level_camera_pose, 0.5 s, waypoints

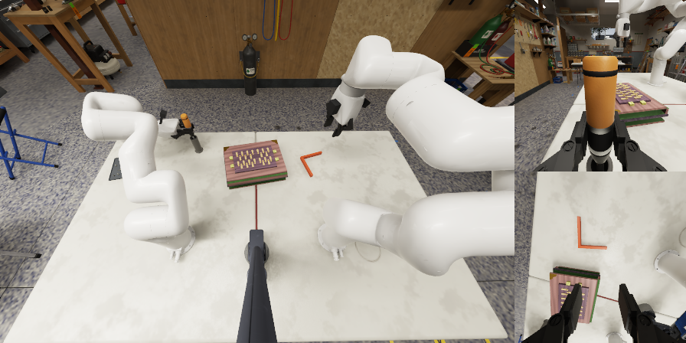R 291 465 495, -1 100 0, 35 0 -94, 50. L -351 621 646, 100 0 1, 1 0 -100, 31. Camera 794, 0 85 53, 100 0 0
R573616374499600500535500406050 L412655411600500501501500400031

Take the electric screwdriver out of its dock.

R571616374 L413634411600500501501500400000
